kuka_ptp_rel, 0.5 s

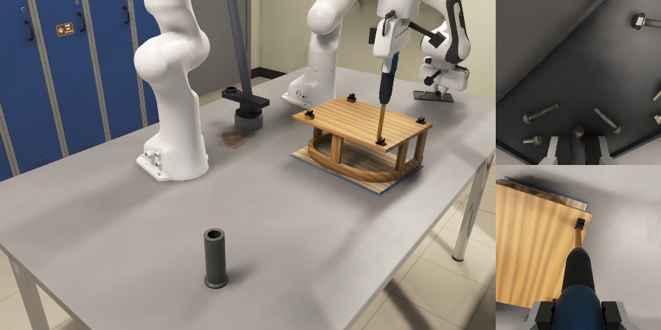R joints 18 -3 11 122 1 61 18, 523 -104 336, 1 0 -100, 19 -98 0, 34. L joints -22 33 -22 131 34 21 3, 398 739 16, 0 0 -100, -97 26 0, 10. Camera 939 -1093 620, -58 67 -47, 76 65 0

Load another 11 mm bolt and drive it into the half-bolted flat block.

R: PTP_REL {A1 0.00, A2 0.27, A3 0.02, A4 0.36, A5 -0.05, A6 -0.62, A7 0.05}
R: GRIP(0.3)
L: GRIP(9.9)
